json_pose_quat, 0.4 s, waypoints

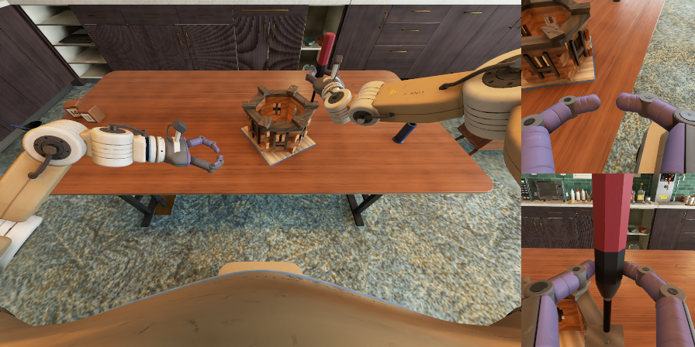R 733 -209 294, 100 1 -9, 0 -100 -2, 23, tips 0 -19 145, 0 20 147. L 422 113 217, 36 -79 -50, -91 -41 0, 15, tips 0 16 130, 0 -15 130. Base. Head 0 55. Camera 93 1 593, 57 0 -82, 0 -100 0
{"right": {"position": [0.733, -0.209, 0.294], "rotation": [0.010, -0.739, 0.007, -0.674], "gripper": 0.023, "thumb": [0.000, -0.019, 0.145], "index": [0.000, 0.020, 0.147]}, "left": {"position": [0.422, 0.113, 0.217], "rotation": [0.272, 0.728, -0.469, 0.420], "gripper": 0.015, "thumb": [0.000, 0.016, 0.130], "index": [0.000, -0.015, 0.130]}, "base": [0.000, 0.000, 0.000], "head": [0.000, 0.961]}

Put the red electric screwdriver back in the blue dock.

{"right": {"position": [0.732, -0.209, 0.290], "rotation": [0.009, -0.743, 0.005, -0.669], "gripper": 0.008, "thumb": [0.000, 0.006, 0.134], "index": [0.000, -0.018, 0.126]}, "head": [0.001, 0.961]}
